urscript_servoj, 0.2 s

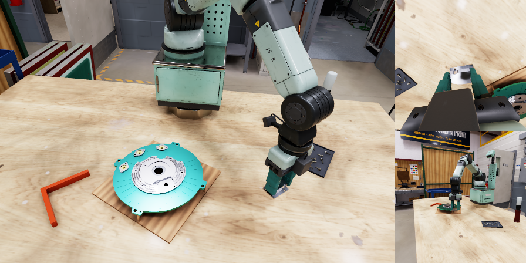R joints -24 58 14 79 -17 45 4, 491 279 119, 0 -1 -100, 64 -77 0, 44. Camera 916 107 600, -78 -6 -62, -11 99 3
servoj([-0.4231, 1.0088, 0.2387, 1.3734, -0.2901, 0.7902, 0.0622])
rq_move(134)

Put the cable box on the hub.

servoj([-0.4135, 0.9284, 0.1924, 1.4372, -0.2197, 0.7944, 0.2238])
rq_move(161)
